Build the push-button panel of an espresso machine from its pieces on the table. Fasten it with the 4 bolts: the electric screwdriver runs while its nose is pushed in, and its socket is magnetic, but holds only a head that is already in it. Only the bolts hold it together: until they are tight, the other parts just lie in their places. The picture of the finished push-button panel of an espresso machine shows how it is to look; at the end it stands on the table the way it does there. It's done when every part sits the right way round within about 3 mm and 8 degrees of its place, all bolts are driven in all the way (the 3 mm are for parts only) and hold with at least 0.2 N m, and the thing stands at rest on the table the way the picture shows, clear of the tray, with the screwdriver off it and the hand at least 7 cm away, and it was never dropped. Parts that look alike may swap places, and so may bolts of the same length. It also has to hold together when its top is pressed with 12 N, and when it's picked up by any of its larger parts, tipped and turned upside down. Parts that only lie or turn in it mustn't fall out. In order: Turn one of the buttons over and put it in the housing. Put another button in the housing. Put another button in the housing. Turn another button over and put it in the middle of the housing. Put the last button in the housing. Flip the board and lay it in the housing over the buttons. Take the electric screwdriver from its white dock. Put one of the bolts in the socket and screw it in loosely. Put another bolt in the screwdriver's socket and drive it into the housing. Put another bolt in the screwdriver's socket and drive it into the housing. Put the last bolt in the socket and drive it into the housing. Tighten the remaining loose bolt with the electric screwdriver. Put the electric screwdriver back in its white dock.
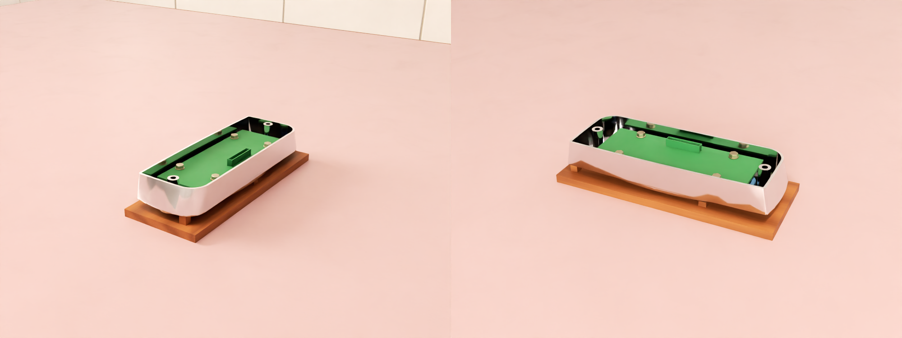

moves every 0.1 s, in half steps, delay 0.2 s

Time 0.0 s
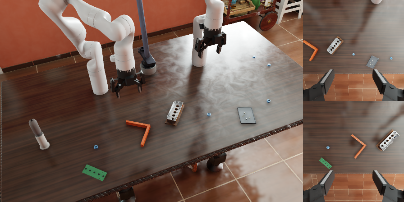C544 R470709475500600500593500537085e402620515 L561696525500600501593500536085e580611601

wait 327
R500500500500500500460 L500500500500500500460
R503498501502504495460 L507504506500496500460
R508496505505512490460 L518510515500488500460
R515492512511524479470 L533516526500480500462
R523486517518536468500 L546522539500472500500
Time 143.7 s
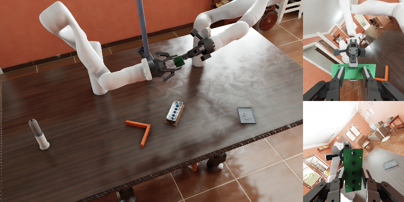C544 R523691506593500537526571434039e404630501 L526689510413512452474571566042e651655600

hold
hold
hold
L500500500500500500485
hold
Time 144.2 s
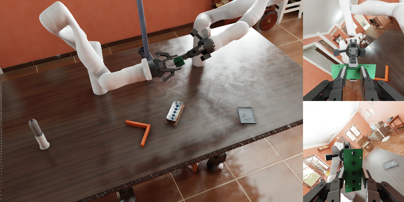C544 R523691506593500537526571434039e405630501 L526689510413512452474571566031e651655600

hold
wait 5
L500500500500500500490
hold
hold
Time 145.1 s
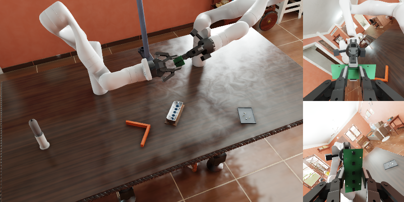C544 R523691506593500537526571434039e405630501 L526689510413512452474571566025e651655600

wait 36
R500500500500500500516
hold
hold
hold
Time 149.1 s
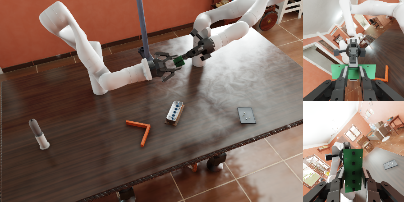C544 R523691506593500537526571434042e405630501 L526689510413512452474571566025e651655600

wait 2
R497500499
R487500494
R471500489
R446502479501500502500
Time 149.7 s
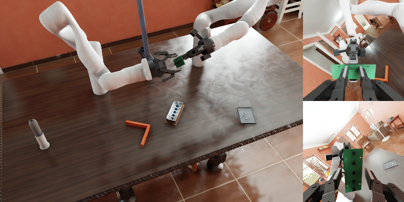C544 R523691506593500537526571435056e404630501 L526689510413512452474571566025e651655600

R423504471500500506500 L503500501e501500504
R407510466504500516500 L511500507e504500516
R399514469506500523500 L519502512501500497500e503494526
R396518472507500531500 L517518511507500489500e486470526
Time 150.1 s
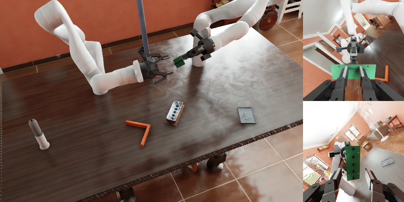C544 R512691502593502536524572435056e398628504 L526689510413512452474571566025e651655600

R396520472507502538506 L505538509511502479500
R397522474508502540500 L495562504517502466500
R396524472510504539500 L487582498522500456500
R397526474509506537500 L483594500525502452500
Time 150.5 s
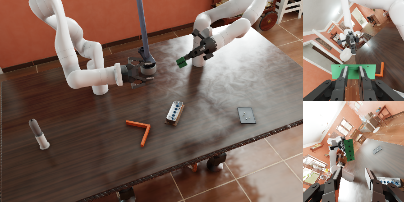C544 R490695496591520535507578438057e393621516 L529693513414521453480570569025e648649605

R400524477507506536500 L487594500525500451500
R411522479505506530500 L492584501523500453500
R425518481505506526500 L490568502519500459500
R432518482504504524500 L492562501519502463500
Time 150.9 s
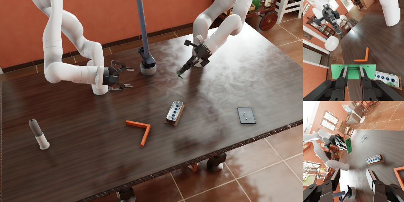C544 R468700491585541533483581444062e393617525 L526712513426554461502560580025e619625601

R434516484503504525500 L490560502517502466500
R439516484502506523500 L490560502516500467500
R443514483504508522500 L489560504516500467500
R443514485504506522500 L489560504516500467500
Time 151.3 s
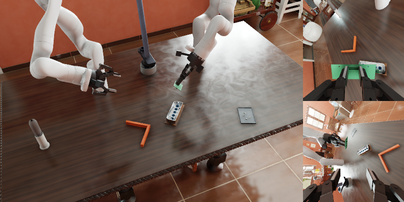C544 R453704488578554531466578448062e392616528 L524726513443577471518546587025e596616593

R441512483501506521500 L488560502517502466500
R437512485501508521500 L488562502519502465500
R432514484502510523500 L488564502519502463500
R427516480503510525500 L489570504519502463500
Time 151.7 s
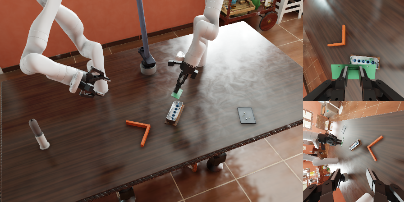C544 R440707484571565528452573452062e393615530 L522739513462591481527531591025e578616584

R411520477503514531500 L487580505520502461500
R397524476502518535500 L487584505519502465500
R393524475500518536500 L487574505513502476500
R392524473498518535500 L495560504506502487500
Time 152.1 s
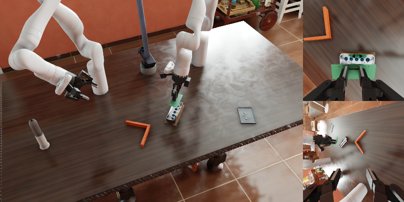C544 R424710481560576524435564459062e393615531 L521753513487599494534510594025e560623571

R392522471498520535500 L497546503
R392522471496520536500 L499532503
R392522473496520536500 L498514501
R390522474495522534500
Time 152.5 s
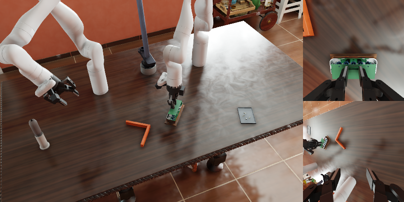C544 R400715475542589516416545469062e393614531 L519766514499600500535500594025e549631561

R388522473493522534500
R388522473491522533500
R394518473490522531500
R408520476491518529500
